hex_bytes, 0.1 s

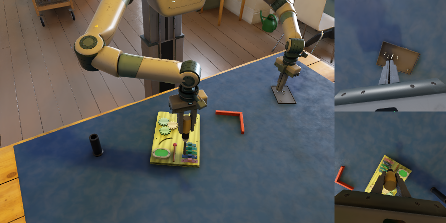R 70 784 717, 0 100 -1, -96 0 -29, 34. L 609 947 1164, -1 100 -1, 45 0 -89, 2. Base. Camera 1736, 0 69 72, 100 0 0

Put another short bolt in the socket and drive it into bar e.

800800800800800800FF57C98948078007FF715FFF800800800
